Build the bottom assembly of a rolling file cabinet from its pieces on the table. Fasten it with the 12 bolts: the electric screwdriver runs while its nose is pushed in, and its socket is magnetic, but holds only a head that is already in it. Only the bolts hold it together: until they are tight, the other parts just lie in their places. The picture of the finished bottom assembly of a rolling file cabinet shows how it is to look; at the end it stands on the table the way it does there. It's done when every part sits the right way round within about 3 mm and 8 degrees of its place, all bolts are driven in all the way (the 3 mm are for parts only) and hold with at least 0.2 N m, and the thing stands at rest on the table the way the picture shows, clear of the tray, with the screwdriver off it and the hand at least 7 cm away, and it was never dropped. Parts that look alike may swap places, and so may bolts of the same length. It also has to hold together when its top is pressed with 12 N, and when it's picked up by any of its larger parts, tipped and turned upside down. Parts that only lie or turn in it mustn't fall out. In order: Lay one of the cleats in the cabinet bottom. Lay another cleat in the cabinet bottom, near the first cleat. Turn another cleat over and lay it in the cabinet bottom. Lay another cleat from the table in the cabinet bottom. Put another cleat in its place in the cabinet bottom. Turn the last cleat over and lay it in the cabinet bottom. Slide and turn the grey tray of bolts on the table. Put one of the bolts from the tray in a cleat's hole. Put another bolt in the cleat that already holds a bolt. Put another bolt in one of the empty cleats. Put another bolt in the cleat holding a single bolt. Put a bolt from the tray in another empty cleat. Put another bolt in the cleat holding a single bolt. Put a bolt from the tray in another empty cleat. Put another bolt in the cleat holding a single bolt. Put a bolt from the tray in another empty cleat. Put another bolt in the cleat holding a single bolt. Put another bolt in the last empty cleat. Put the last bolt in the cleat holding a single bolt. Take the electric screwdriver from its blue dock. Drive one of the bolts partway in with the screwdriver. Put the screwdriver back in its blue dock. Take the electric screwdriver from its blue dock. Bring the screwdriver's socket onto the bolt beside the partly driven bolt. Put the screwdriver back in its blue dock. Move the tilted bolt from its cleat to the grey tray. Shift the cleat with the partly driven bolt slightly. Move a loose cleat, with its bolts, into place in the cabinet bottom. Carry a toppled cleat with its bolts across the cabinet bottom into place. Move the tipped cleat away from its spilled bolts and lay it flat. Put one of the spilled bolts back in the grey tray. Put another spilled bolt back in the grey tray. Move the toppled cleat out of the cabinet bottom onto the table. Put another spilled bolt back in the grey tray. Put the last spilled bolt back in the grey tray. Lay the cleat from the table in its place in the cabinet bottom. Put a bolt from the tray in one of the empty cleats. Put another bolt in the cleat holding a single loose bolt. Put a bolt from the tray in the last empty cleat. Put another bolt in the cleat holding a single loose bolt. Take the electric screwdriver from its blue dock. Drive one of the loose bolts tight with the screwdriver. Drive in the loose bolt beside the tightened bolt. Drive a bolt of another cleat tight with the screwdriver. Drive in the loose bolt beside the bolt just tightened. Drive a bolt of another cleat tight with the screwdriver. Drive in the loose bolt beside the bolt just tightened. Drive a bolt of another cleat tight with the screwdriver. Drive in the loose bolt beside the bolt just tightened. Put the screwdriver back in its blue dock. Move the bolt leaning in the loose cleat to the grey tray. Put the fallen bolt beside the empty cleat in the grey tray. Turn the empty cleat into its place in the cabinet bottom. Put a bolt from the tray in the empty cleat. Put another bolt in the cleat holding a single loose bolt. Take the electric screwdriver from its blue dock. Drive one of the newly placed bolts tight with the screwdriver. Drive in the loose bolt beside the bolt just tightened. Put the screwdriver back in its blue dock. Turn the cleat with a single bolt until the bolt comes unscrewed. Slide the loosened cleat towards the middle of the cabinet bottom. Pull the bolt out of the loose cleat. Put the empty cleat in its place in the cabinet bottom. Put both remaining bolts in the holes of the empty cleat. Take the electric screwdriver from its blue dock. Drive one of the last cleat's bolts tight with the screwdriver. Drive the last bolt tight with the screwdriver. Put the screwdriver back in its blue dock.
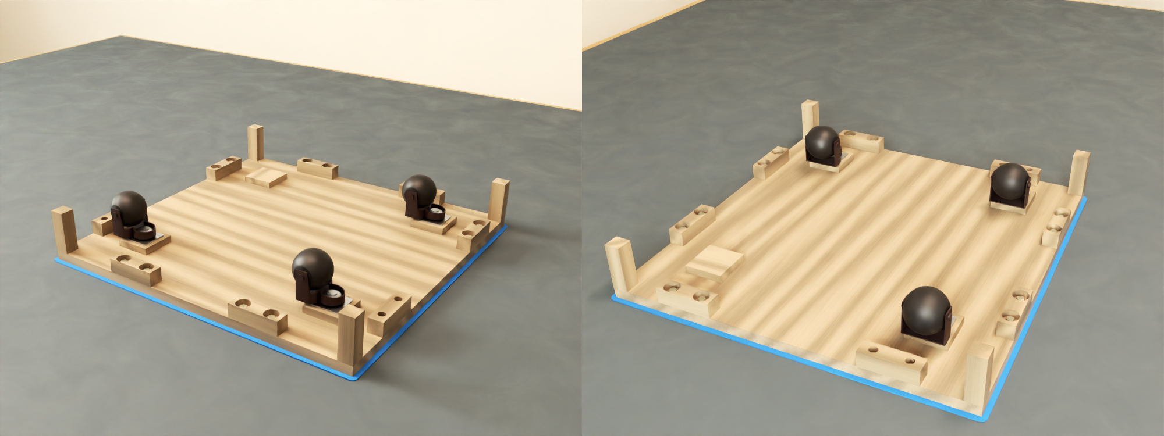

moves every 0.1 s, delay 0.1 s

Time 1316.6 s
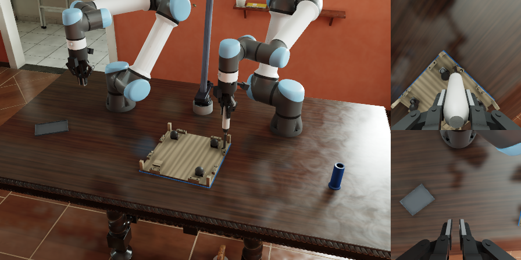C534 R381702640500600500594500466011 L532717600500600501542501409029

hold
hold
hold
hold
hold
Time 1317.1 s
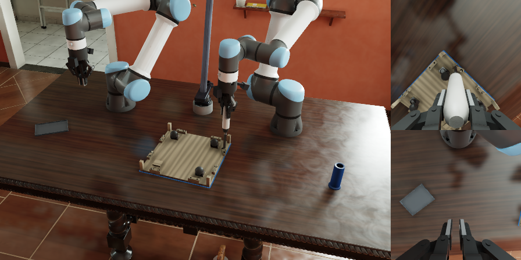C534 R381702640500600500594500466011 L532717600500600501542501409029

hold
hold
hold
hold
hold
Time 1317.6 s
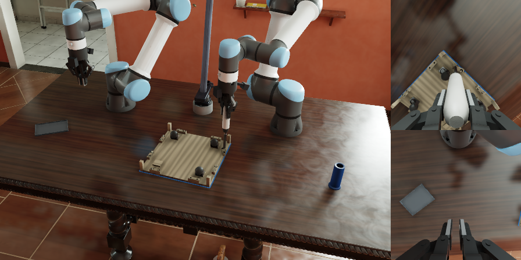C534 R381702640500600500594500466011 L532717600500600501542501409029

hold
hold
hold
hold
hold
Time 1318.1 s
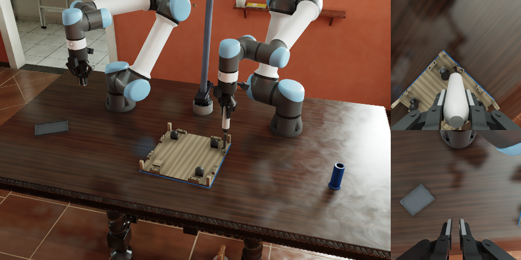C534 R381702640500600500594500466011 L532717600500600501542501409029

hold
hold
hold
hold
hold
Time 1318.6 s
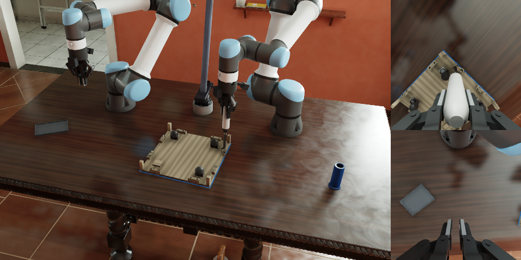C534 R381702640500600500594500466011 L532717600500600501542501409029

hold
hold
hold
hold
hold
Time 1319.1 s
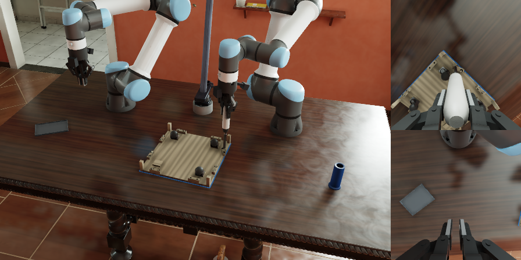C534 R381702640500600500594500466011 L532717600500600501542501409029

hold
hold
hold
hold
hold
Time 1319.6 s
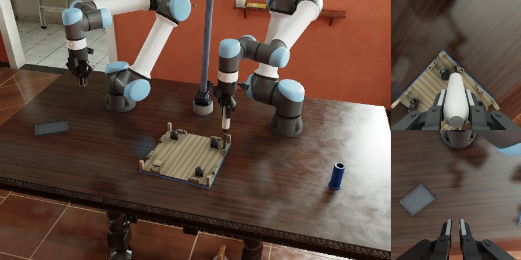C534 R381702640500600500594500466011 L532717600500600501542501409029

hold
hold
hold
hold
hold
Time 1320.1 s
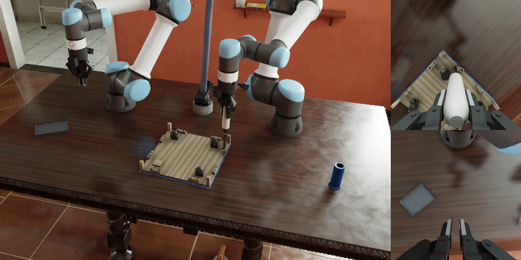C534 R381702640500600500594500466011 L532717600500600501542501409029

hold
hold
hold
hold
hold
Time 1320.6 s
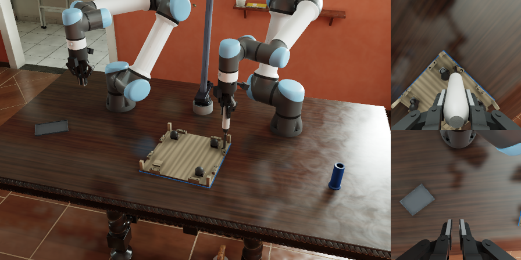C534 R381702640500600500594500466011 L532717600500600501542501409029

hold
hold
hold
hold
hold
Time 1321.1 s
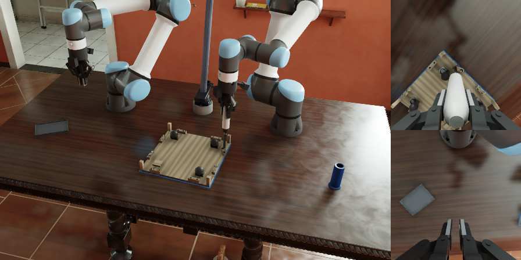C534 R381702640500600500594500466011 L532717600500600501542501409029

hold
hold
hold
hold
hold
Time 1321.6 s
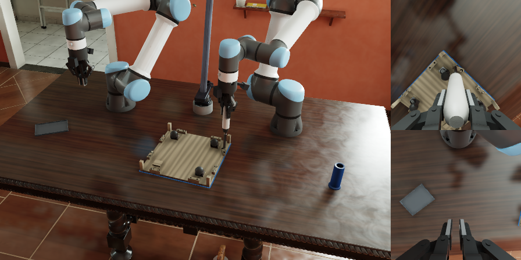C534 R381702640500600500594500466011 L532717600500600501542501409029

hold
hold
hold
hold
hold
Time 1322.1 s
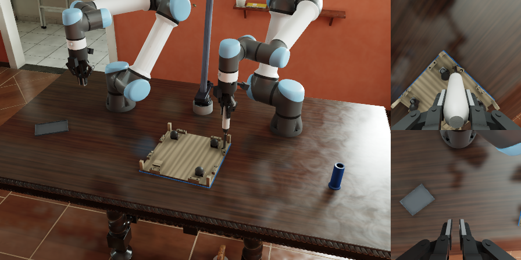C534 R381702640500600500594500466011 L532717600500600501542501409029

hold
hold
hold
hold
hold
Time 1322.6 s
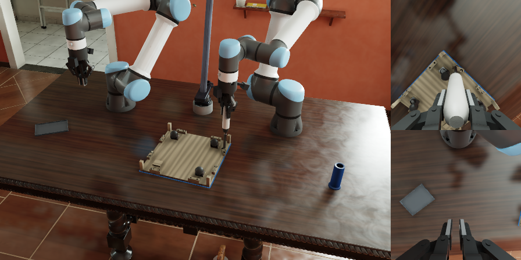C534 R381702640500600500594500466011 L532717600500600501542501409029

hold
hold
hold
hold
hold
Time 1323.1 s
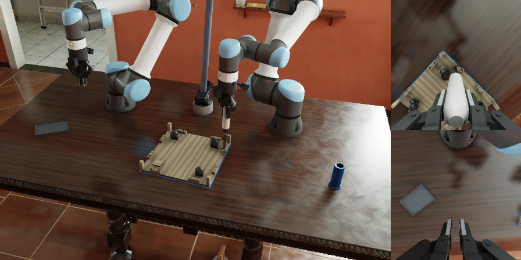C534 R381702640500600500594500466011 L532717600500600501542501409029

hold
hold
hold
hold
hold
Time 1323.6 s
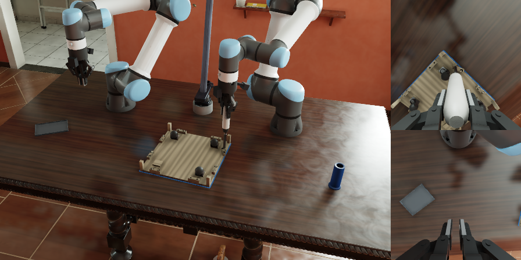C534 R381702640500600500594500466011 L532717600500600500542501409029

hold
hold
hold
hold
hold
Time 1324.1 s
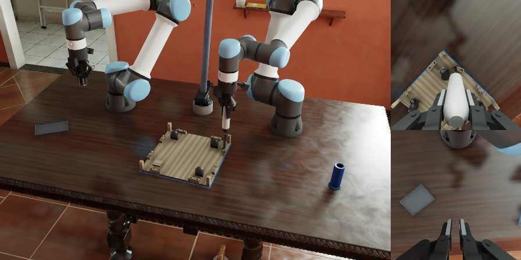C534 R381702640500600500594500466011 L532717600500600501542501409029

hold
hold
hold
hold
hold
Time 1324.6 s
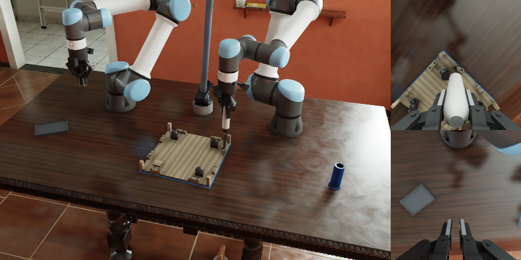C534 R381702640500600500594500466011 L532717600500600501542501409029

hold
hold
hold
hold
hold
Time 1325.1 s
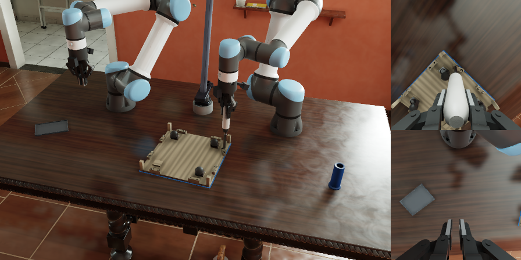C534 R381702640500600500594500466011 L532717600500600501542501409029

hold
hold
hold
hold
hold
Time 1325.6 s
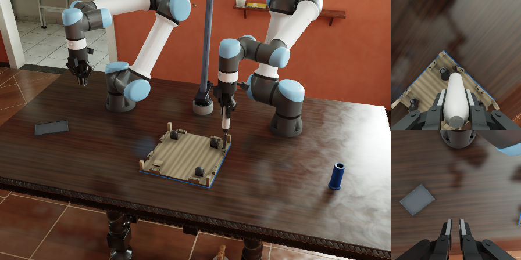C534 R381702640500600500594500466011 L532717600500600501542501409029

hold
hold
hold
hold
hold
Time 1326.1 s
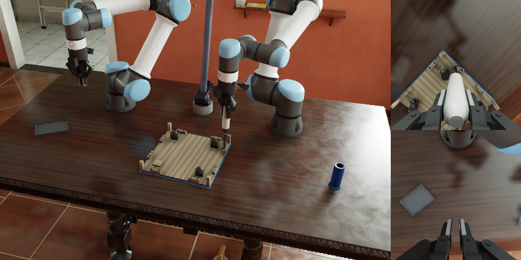C534 R381702640500600500594500466011 L532717600500600501542501409029

hold
hold
hold
hold
hold
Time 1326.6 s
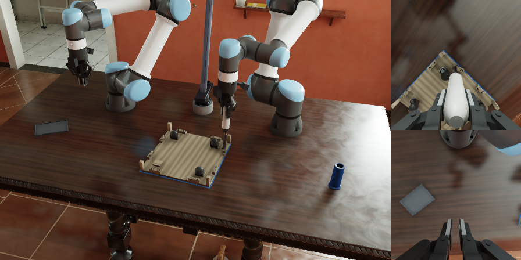C534 R381702640500600500594500466011 L532717600500600501542501409029

hold
hold
hold
hold
hold
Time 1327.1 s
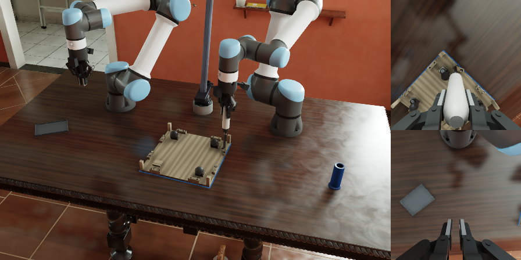C534 R381702640500600500594500466011 L532717600500600501542501409029

hold
hold
hold
hold
hold
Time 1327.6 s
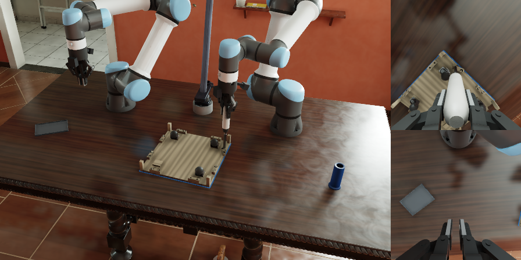C534 R381702640500600500594500466011 L532717600500600501542501409029

hold
hold
hold
hold
hold
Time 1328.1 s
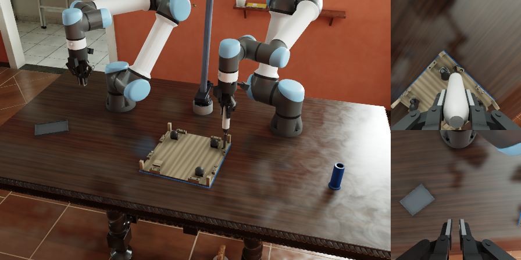C534 R381702640500600500594500466011 L532717600500600501542501409029

hold
hold
hold
hold
hold
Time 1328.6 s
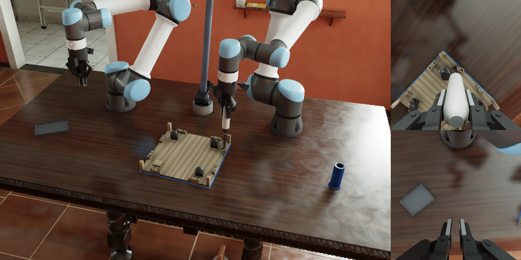C534 R381702640500600500594500466011 L532717600500600501542501409029

hold
hold
hold
hold
hold
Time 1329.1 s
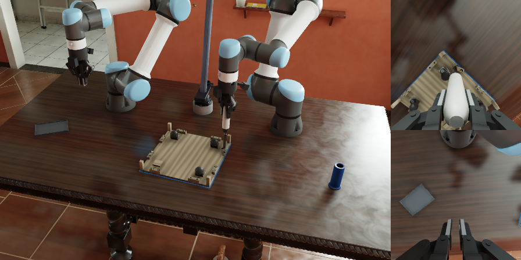C534 R381702640500600500594500466011 L532717600500600501542501409029

hold
hold
hold
hold
hold
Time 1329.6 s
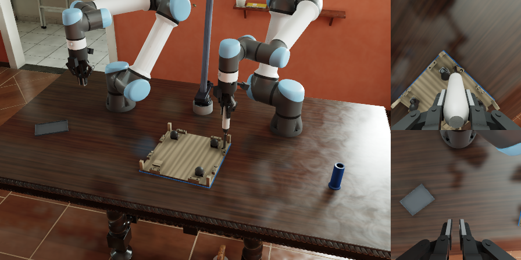C534 R381702640500600500594500466011 L532717600500600501542501409029

hold
hold
hold
hold
hold
